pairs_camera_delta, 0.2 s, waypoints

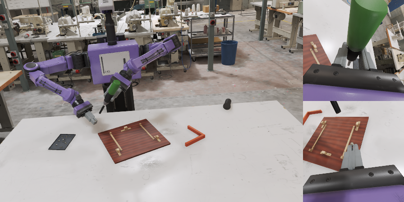R -311 111 1411, 70 66 -27, -65 43 -63, 2. L -208 -23 1281, -51 75 -42, -82 -57 -2, 31. Base. Camera 1562, -7 -90 -43

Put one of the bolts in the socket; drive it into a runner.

R: position x=+11 y=+20 z=+17 rotation rx=-1.2 ry=-4.9 rz=+2.2 grip=-2 | L: position x=-29 y=-3 z=+20 rotation rx=-5.5 ry=+8.9 rz=-6.1 grip=-31 | base forward=+0 left=+0 turn_left=+0.0
